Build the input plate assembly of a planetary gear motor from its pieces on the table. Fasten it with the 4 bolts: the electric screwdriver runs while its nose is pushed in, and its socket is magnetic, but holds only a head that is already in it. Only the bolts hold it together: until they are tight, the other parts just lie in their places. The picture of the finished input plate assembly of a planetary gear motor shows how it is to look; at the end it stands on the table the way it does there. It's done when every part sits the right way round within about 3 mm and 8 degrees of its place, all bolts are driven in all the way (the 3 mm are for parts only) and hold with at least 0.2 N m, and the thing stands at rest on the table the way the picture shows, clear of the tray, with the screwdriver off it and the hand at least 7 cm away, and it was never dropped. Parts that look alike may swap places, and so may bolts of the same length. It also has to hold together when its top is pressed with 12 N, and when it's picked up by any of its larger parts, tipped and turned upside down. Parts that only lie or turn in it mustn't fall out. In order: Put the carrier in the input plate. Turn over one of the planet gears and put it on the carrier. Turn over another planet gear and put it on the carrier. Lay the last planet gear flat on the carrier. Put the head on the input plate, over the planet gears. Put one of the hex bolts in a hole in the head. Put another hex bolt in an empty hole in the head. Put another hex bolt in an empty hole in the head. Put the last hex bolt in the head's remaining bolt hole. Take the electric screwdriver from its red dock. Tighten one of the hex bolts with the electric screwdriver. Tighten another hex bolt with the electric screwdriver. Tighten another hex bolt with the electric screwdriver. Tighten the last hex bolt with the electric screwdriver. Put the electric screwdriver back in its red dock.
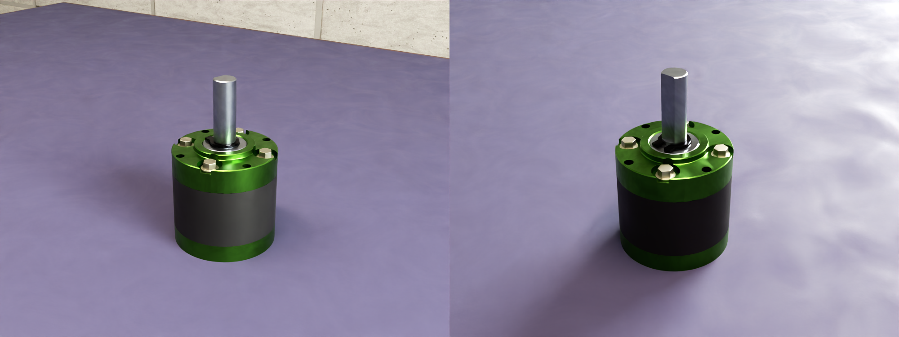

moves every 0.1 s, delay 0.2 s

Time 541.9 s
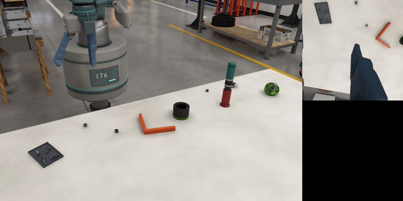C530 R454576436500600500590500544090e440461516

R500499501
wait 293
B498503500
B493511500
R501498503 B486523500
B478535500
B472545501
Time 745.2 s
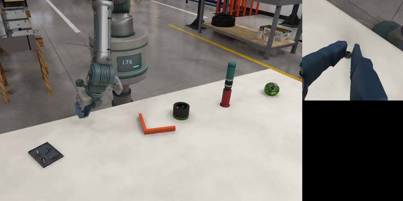C530 R433645470456584531568508573014e461516510

R498502501507487512500
R498502501507487512500
R499502500507487512500
R499502500507486512500
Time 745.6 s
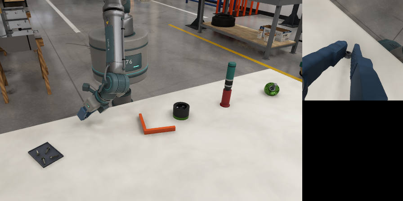C530 R432646470437572530551509585014e468524508

R499502500507486512500
R498503501507487513500
R498503500507487512500
R499503500507486512500
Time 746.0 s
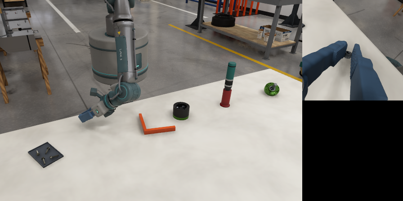C530 R431648469422558523533507594014e475531507

R499503500507486512500
R499504500506487512500
R499507501504492508500
R500509502
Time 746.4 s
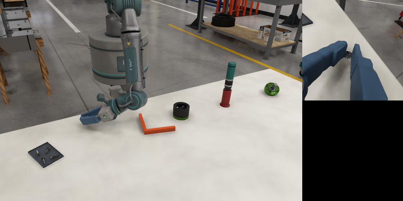C530 R431650469410542512513500599014e480539506

R500507501
R500504501
R500501501
R501501501500500500514
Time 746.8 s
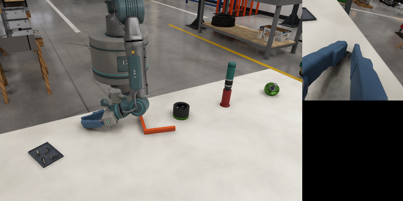C530 R430653469406535507506497600014e482546506

R501501501500500500509
hold
hold
hold
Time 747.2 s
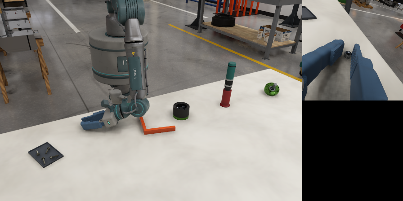C530 R430654469406534507507497600026e482547506

R499499501
hold
R499498501
R499496502
hold
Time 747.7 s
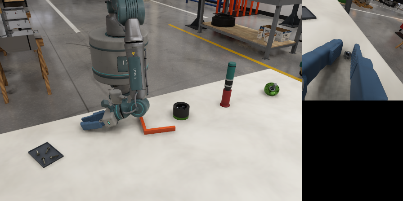C530 R430654469406534507506497600023e482546506

hold
hold
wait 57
R501497501499501499500
R501493501498503497500
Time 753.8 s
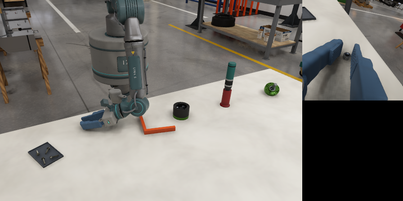C530 R430653469406535507507497600023e482545506

R501492501496507495500
R501494502494511492500
R502497502492513490507
R501498502491514490500
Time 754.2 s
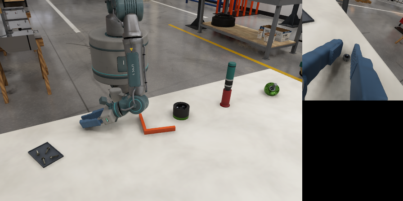C530 R430652469409539512513501599023e481543506

R501499502491514490500
R502498501492514490500
R502498501492514490500
R502499501491514490500
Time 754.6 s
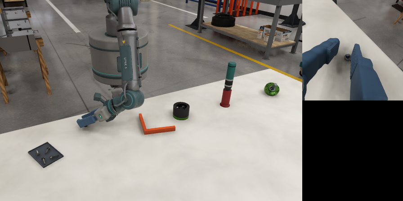C530 R431651469419554523533510594030e477537506

R502499501491514490500
R502498501491514489500
R503498500492513489500
R502498501492513490500
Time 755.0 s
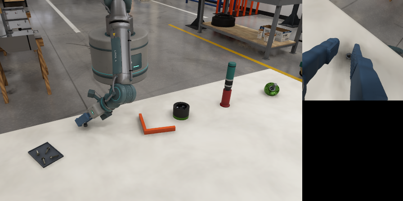C530 R432651469432567530552515584030e471532506

R502499501492514490500
R502499501491514490500
R502499500491514489500
R503499500491514489500
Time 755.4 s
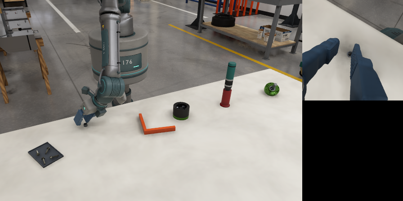C530 R433651469449579533569515570030e465526507

R503498499492514490500
R503498500492513490500
R503497499491513490500
R502498500491514489500
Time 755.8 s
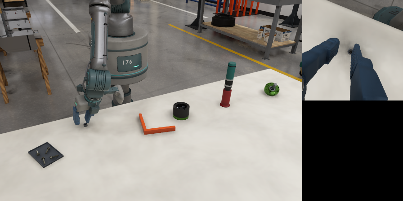C530 R434651468467589531584512553030e458520508

R503498499491514489500
R503498499492514490500
R503497498492513490500
R503497498491513490500
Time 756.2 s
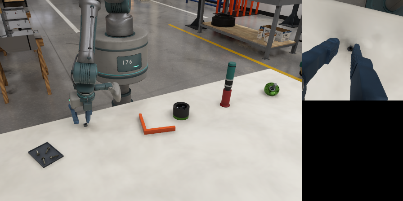C530 R435651467486596524594505535030e451515511

R502497498491514490500
R502496498491514489500
R502497498491514489500
R502497496491514490500
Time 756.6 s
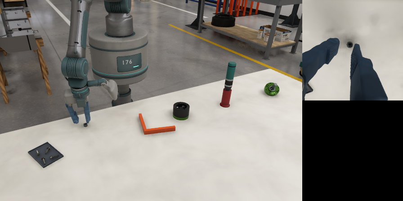C530 R435650466503599513599495516030e445510514

R502499496493511492500
R502504496496506495500
R501506497
hold
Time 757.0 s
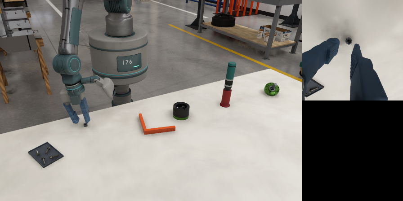C530 R436650464516599500599484500030e439507516

hold
hold
hold
hold
